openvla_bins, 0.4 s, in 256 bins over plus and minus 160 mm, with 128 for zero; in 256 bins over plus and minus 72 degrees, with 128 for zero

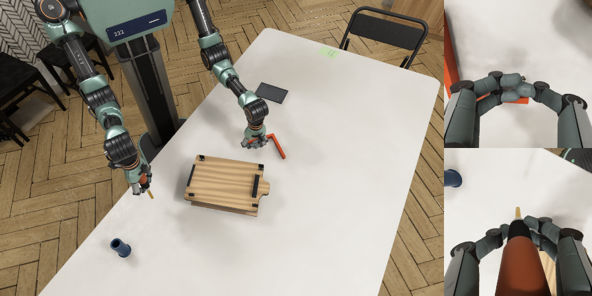R -270 127 1014, 5 55 83, 12 -83 54, 18, tips 0 -18 145, 12 16 145, -12 18 146. L 139 -7 1266, 6 56 83, -94 30 -14, 0, tips 0 6 128, 12 -4 130, -12 -4 130. Base. Camera 1088, -5 -56 -83

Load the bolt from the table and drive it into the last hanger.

128 120 112 117 134 125 6 128 128 128 128 128 128 128 128 128 127 121 116 128 128 128 0 128 128 128 128 128 128 128 128 128 128 128 128
